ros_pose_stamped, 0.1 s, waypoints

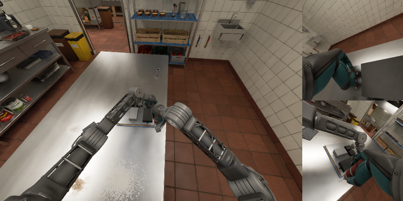R 491 52 969, -2 1 -100, 74 67 -1, 27, tips 15 24 124, 23 65 125, 6 66 126, -10 43 55. L 690 134 796, 1 -2 -100, -58 81 -2, 6, tips 17 -32 107, 18 -62 108, 6 -43 74, -10 -40 66. Base. Head 14 52. Camera 232 19 1485, 59 15 -79, 25 -97 0
right_pose: {position: {x: 0.4911, y: 0.0516, z: 0.9692}, orientation: {x: -0.406, y: -0.914, z: 0.003, w: 0.012}}
right_gripper: {position: 0.0267}
right_thumb: {thumb_x: 0.0150, thumb_y: 0.0237, thumb_z: 0.1241}
right_index: {index_x: 0.0233, index_y: 0.0648, index_z: 0.1254}
right_middle: {middle_x: 0.0062, middle_y: 0.0660, middle_z: 0.1259}
right_ring: {ring_x: -0.0104, ring_y: 0.0431, ring_z: 0.0554}
left_pose: {position: {x: 0.6904, y: 0.1340, z: 0.7962}, orientation: {x: -0.306, y: 0.952, z: -0.009, w: 0.001}}
left_gripper: {position: 0.0060}
left_thumb: {thumb_x: 0.0172, thumb_y: -0.0317, thumb_z: 0.1066}
left_index: {index_x: 0.0178, index_y: -0.0622, index_z: 0.1081}
left_middle: {middle_x: 0.0062, middle_y: -0.0432, middle_z: 0.0739}
left_ring: {ring_x: -0.0100, ring_y: -0.0403, ring_z: 0.0657}
base: {forward: 0.0000, left: 0.0000, turn_left: 0.000}
head: {pan: 0.253, tilt: 0.915}

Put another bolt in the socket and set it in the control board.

right_pose: {position: {x: 0.4910, y: 0.0514, z: 0.9706}, orientation: {x: -0.410, y: -0.912, z: 0.003, w: 0.012}}
right_gripper: {position: 0.0116}
right_thumb: {thumb_x: 0.0177, thumb_y: 0.0547, thumb_z: 0.1132}
right_index: {index_x: 0.0206, index_y: 0.0496, index_z: 0.1203}
right_middle: {middle_x: 0.0059, middle_y: 0.0511, middle_z: 0.1197}
right_ring: {ring_x: -0.0106, ring_y: 0.0422, ring_z: 0.0558}
left_pose: {position: {x: 0.6908, y: 0.1338, z: 0.7939}, orientation: {x: -0.308, y: 0.951, z: -0.009, w: 0.001}}
left_thumb: {thumb_x: 0.0172, thumb_y: -0.0315, thumb_z: 0.1066}
left_index: {index_x: 0.0176, index_y: -0.0623, index_z: 0.1081}
left_middle: {middle_x: 0.0062, middle_y: -0.0434, middle_z: 0.0742}
left_ring: {ring_x: -0.0100, ring_y: -0.0403, ring_z: 0.0658}
base: {forward: 0.0004, left: -0.0005, turn_left: 0.000}
head: {pan: 0.243, tilt: 0.918}
